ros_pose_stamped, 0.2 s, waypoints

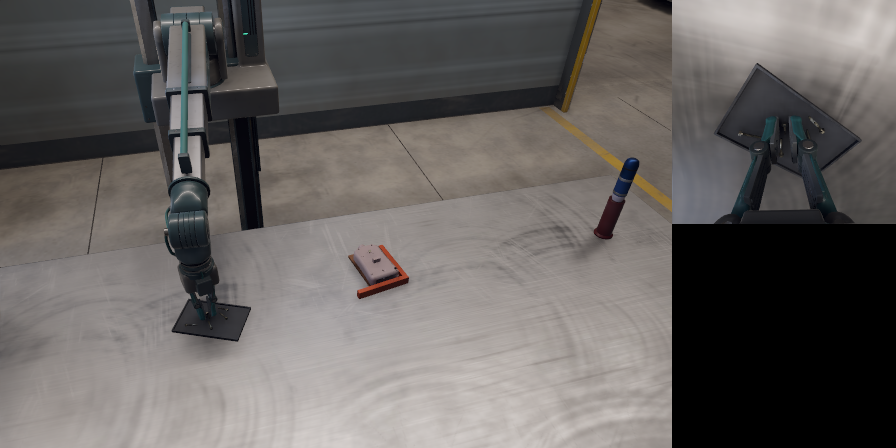R 728 -56 20, -1 0 -100, -25 97 1, 11. Base. Camera 1572 5 888, -76 21 -62, 26 97 1
pose: {position: {x: 0.7277, y: -0.0561, z: 0.0203}, orientation: {x: 0.124, y: -0.992, z: -0.003, w: 0.003}}
gripper: {position: 0.0111}
base: {forward: 0.0000, left: 0.0000, turn_left: 0.000}

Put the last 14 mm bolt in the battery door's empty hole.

pose: {position: {x: 0.7186, y: -0.0580, z: 0.0198}, orientation: {x: 0.124, y: -0.992, z: -0.002, w: 0.004}}
base: {forward: 0.0000, left: 0.0002, turn_left: 0.000}
